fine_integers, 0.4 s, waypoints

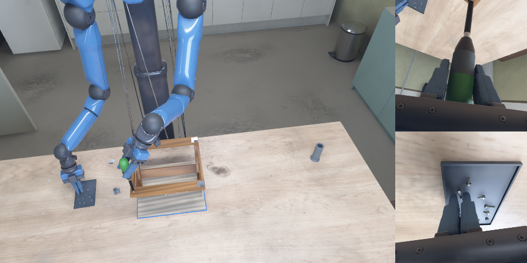R 396 -396 780, 30 8 -95, -24 97 0, 8. L 562 -108 1115, 27 -59 -76, 91 42 -1, 39. Base. Camera 1253 102 2051, -67 7 -74, 13 99 -3
39574,-39576,77955,-3428,28033,604,764,56177,-10849,111482,13430,21159,-5026,3857,0,0,0

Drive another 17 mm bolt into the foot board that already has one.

39470,-39527,77749,-3423,28029,590,0,56181,-10830,111257,13442,21148,-5052,2855,-2,-8,-1
